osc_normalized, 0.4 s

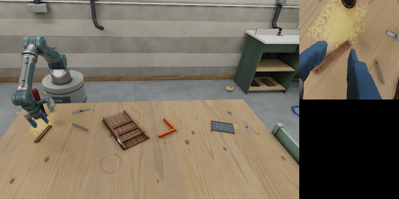R 611 55 835, -34 10 -93, -32 92 21, 52. Base. Camera 1591 582 1654, -82 10 -56, 10 99 3

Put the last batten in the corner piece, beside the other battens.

[-0.071, 0.082, -0.016, -0.215, 0.229, -0.593, -0.15, 0.000, 0.000, 0.000]
